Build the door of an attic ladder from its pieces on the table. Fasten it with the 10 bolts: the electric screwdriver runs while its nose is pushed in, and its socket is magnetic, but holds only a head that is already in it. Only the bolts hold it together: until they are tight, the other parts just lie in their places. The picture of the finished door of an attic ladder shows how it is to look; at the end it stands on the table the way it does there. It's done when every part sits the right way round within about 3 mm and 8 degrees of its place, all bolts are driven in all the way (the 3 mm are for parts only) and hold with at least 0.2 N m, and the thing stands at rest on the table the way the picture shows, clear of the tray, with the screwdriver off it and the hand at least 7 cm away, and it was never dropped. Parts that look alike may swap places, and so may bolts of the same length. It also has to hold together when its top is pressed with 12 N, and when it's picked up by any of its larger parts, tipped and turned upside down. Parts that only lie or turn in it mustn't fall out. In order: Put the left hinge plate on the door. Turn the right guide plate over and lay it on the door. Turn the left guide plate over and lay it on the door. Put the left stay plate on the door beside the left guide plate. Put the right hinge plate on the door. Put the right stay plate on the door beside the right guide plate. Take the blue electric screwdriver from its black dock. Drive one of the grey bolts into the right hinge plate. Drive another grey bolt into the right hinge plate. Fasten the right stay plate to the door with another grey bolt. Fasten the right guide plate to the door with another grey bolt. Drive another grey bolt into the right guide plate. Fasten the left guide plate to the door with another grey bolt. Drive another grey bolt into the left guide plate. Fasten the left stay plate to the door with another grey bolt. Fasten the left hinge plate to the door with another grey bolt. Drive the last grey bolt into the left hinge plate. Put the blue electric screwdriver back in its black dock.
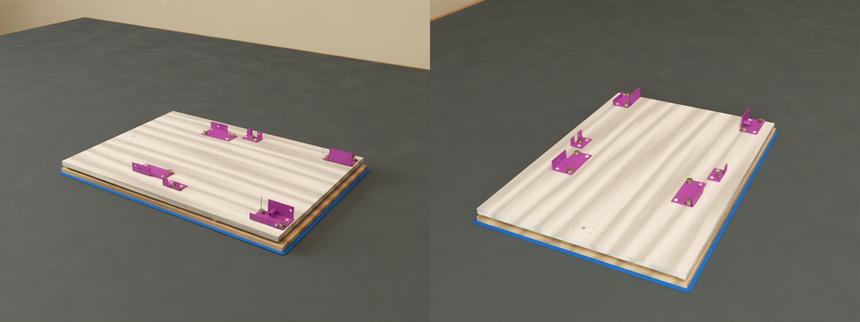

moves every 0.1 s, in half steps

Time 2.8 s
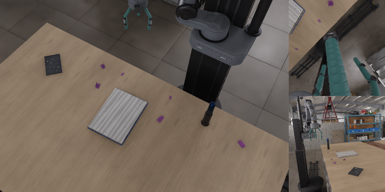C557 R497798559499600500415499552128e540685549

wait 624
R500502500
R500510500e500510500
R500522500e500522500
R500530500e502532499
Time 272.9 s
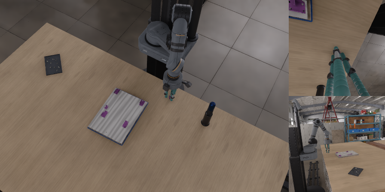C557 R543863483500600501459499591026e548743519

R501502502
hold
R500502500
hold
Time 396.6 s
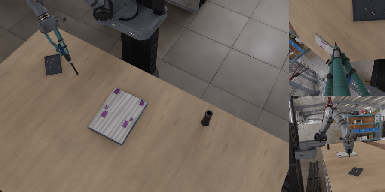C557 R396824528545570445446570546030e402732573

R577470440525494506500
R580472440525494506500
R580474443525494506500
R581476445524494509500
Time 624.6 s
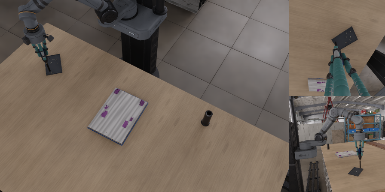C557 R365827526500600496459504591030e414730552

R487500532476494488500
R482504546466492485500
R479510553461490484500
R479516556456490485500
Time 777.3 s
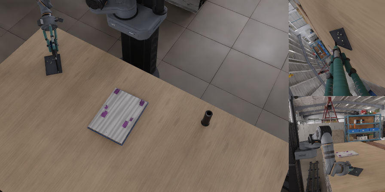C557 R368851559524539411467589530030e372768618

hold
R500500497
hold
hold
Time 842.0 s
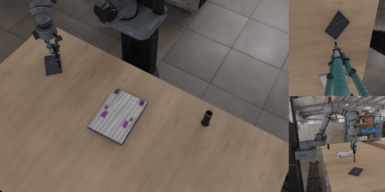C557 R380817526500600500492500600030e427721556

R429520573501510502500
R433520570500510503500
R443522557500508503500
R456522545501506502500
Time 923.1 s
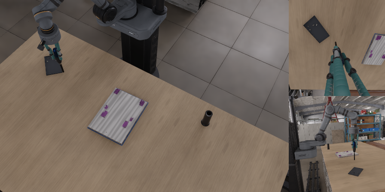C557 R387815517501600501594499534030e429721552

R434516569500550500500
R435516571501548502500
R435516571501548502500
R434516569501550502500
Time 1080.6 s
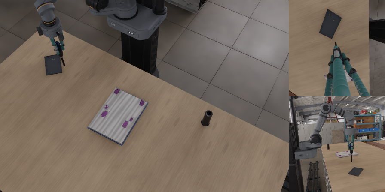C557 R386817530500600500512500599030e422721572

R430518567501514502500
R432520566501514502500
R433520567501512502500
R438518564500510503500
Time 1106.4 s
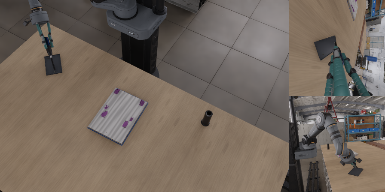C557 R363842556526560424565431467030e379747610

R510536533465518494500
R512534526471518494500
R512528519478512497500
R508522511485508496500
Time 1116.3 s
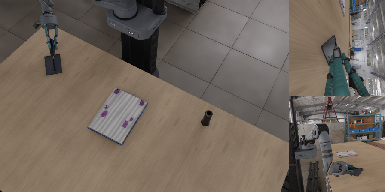C557 R366851561517540410558422477030e372765625

R502504496
R502502496
R501502494
R501500494
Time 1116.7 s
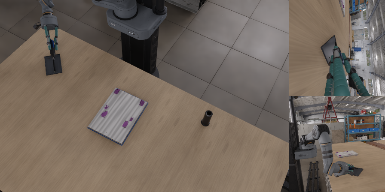C557 R366851559517539410558422477030e371766624

R502500493502500496500
R501500494502502493500
R502500496502504493500
R500498497503506490500
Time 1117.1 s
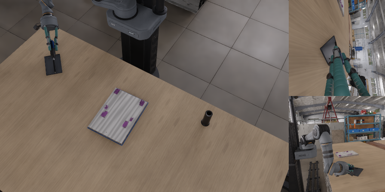C557 R366851559517539410553419475030e371766623

R500498497503506488500
R500498497503504488500
R500500497503504490500
R500500497501502494500
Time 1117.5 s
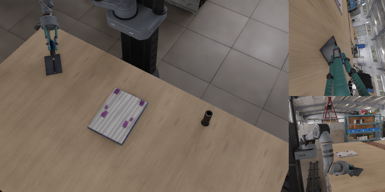C557 R366851558517540410546416472030e371765623

R500500497500502497500
hold
hold
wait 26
R502498499
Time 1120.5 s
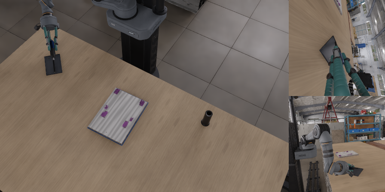C557 R366851558517540410545415471030e371765623

R502494499
R502486496500498500500
R504478495500496500500
R513472488501490502500
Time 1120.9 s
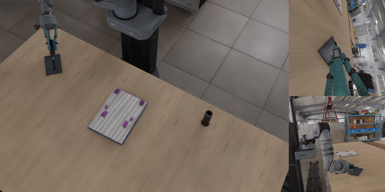C557 R366848558518541410545416471030e372762622

R524466479502482506500
R538462464507472510500
R551460452510464513500
R563460443512458516500
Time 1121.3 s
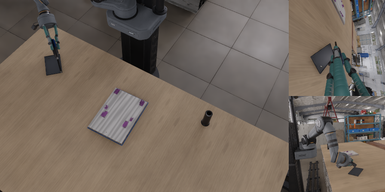C557 R374841550532547418556421476030e376752611

R566458438514456515500
R568458437514456515500
R567460440513456518500e554450422
R567462443512458519500
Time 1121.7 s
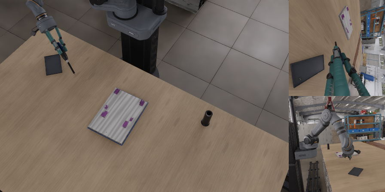C557 R389832537549562439572432489030e387739592

R566462448510458520500
R567464450511458522500
R571464447511458522500
R572468446510458523500
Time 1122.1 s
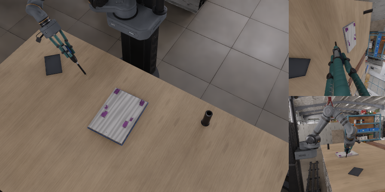C557 R404824526554575462583445509030e402729577

R572472446509458526500
R572476446509458526500
R575478447508458527500
R577482445505460526500
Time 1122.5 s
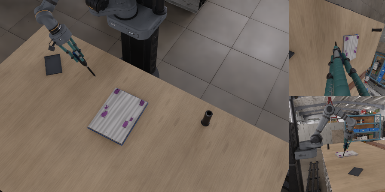C557 R418819515547587482586459530030e418723565

R579488449503460528500
R582492449502460526500
R586496448502462526500
R589500449499462526500
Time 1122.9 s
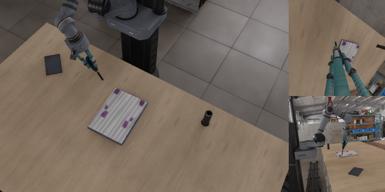C557 R438817502528596498579478557030e434721554

R589502449496462525500e565504457
R589506451496464525500
R585512454495466524500
R576514458494470519500
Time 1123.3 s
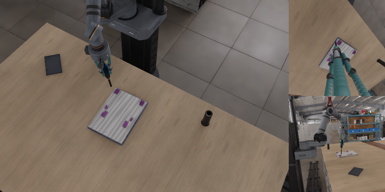C557 R455818493510599502565492576030e449722545

R560516470498476514500
R537516482497484510500
R517512492
R506506498500498500500
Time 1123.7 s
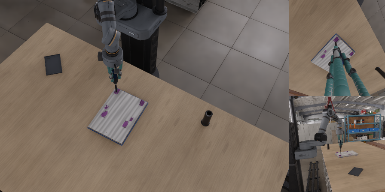C557 R467823487499600500553500585030e457724539

hold
hold
hold
hold
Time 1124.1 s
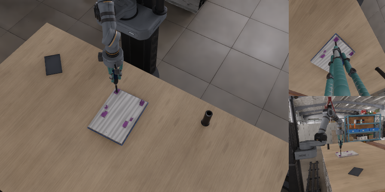C557 R467823486500600501552500585030e457724539

hold
hold
R500500500501500502500
hold
R500498500
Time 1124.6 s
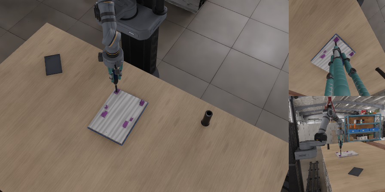C557 R467823486499600501552500585030e458724538

hold
hold
hold
hold
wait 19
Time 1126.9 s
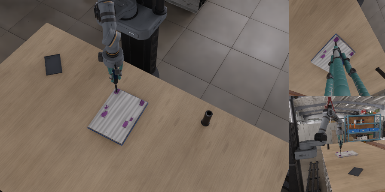C557 R467823486499600501552500585030e458724538

hold
hold
hold
hold
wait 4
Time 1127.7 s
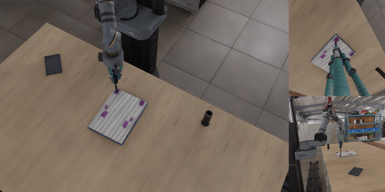C557 R467823486499600501552500585030e458724538

hold
hold
hold
hold
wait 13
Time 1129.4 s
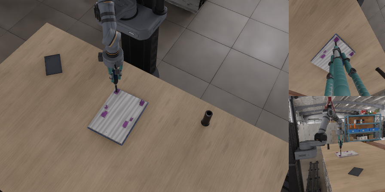C557 R467823486499600501552500585030e458724538

hold
hold
hold
hold
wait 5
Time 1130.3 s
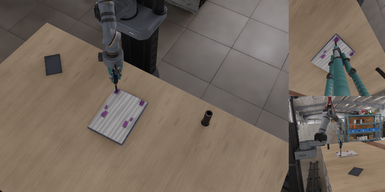C557 R467823486499600501552500585030e458724538

hold
hold
hold
hold
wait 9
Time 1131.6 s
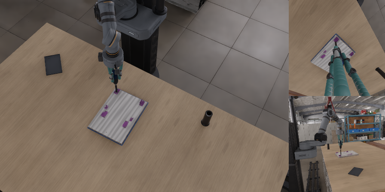C557 R467823486499600501552500585030e458724538

hold
hold
hold
hold
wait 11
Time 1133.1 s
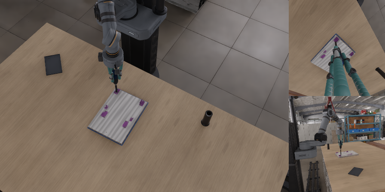C557 R467823486499600501552500585030e458724538

hold
hold
hold
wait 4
R500500500
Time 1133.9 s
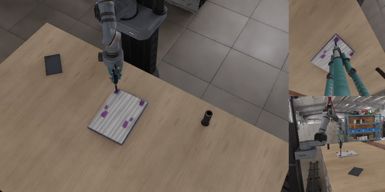C557 R467823486499600501552500585030e458724538

R500502500
R499504498498500501500
R499506498
R498508501
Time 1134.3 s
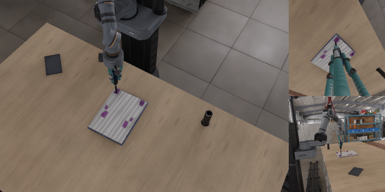C557 R467824486498600500552501585030e458724538

R500508500
R500506500
R500506500
R500508500
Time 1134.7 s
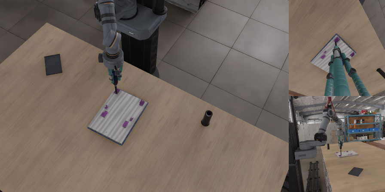C557 R467825486498600500552501585030e458725538

hold
hold
hold
hold
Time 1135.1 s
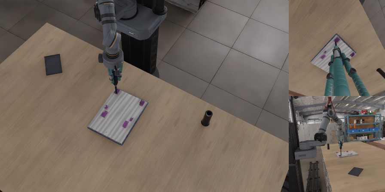C557 R467825486498600500552501585030e458725538

hold
hold
hold
hold
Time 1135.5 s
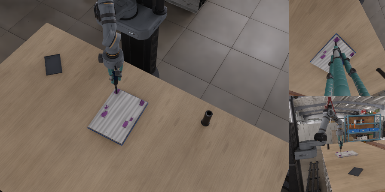C557 R467825486499600500552500585030e458725538

hold
R500500500500500500500
hold
hold
hold
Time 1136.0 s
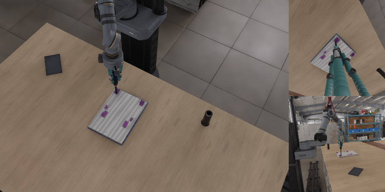C557 R467826486499600500552501585030e458725538

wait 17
R500500500
R500498500
R500496500
R500494500
R501496502
hold
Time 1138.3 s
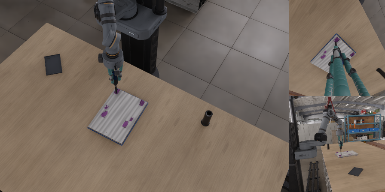C557 R467825486499600500552501585030e458725538

R501498502
R501498502
R501500502
R500502500
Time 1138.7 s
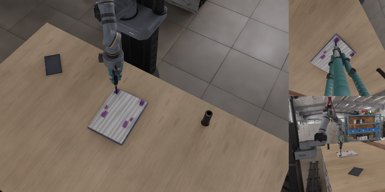C557 R467825487499600500552501585030e458724538

hold
R500500500
R500500500
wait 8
R500500500
R500502500
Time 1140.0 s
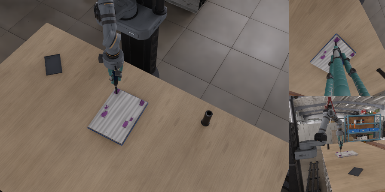C557 R467826486499600500552501585030e458725538

R500502500
R500506500
R499508498
R499510498
R500510500
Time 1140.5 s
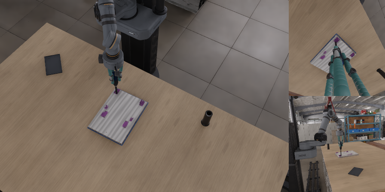C557 R467827486499600500552500585030e458725537

hold
hold
hold
R500508500
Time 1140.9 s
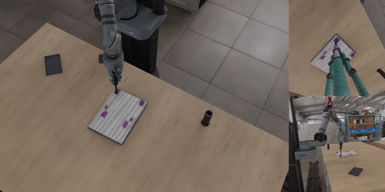C557 R467827486499600500552501585030e458725537

hold
hold
hold
hold
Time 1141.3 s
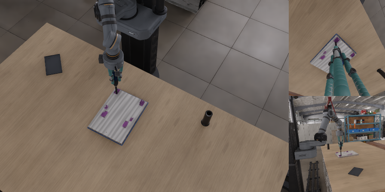C557 R467827486499600500552501585030e458725537

hold
R497508500
hold
hold
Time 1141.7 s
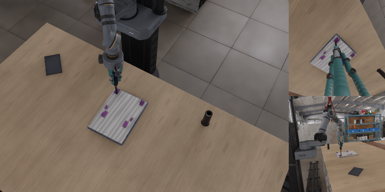C557 R467827486499600500552501585030e458725537

R500508500
hold
hold
hold
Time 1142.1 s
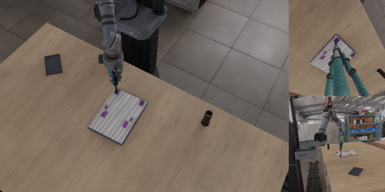C557 R467827486499600500552501585030e458725537

hold
hold
R500508500
hold
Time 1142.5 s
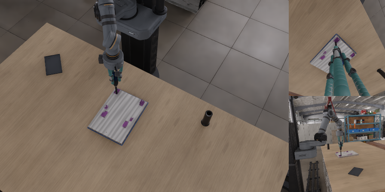C557 R467827486499600500552501585030e458725537

hold
R500508500
hold
hold
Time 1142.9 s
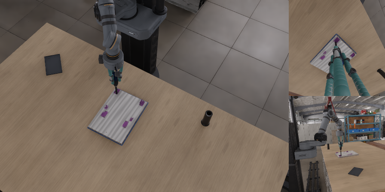C557 R467827486499600500552501585030e458725537

hold
hold
hold
hold
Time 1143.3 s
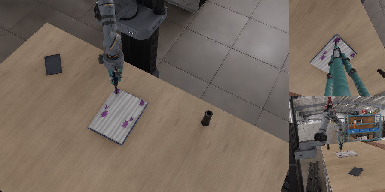C557 R467828486499600500552501585030e458725537

R499508498
hold
hold
R500508500
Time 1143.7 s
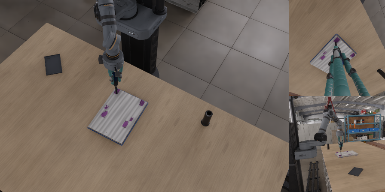C557 R467828486499600500552500585030e458725537

hold
hold
hold
hold
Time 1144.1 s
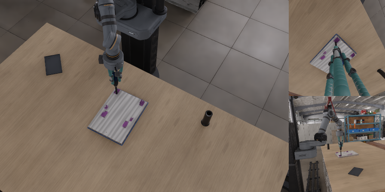C557 R467828486499600500552501585030e458725537

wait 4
R500506500
R500498500
R500488500
R498472501
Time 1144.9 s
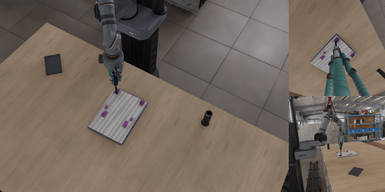C557 R467827486499600500552500585030e458725537

R498456501
R501456502
R502468499
R500486500
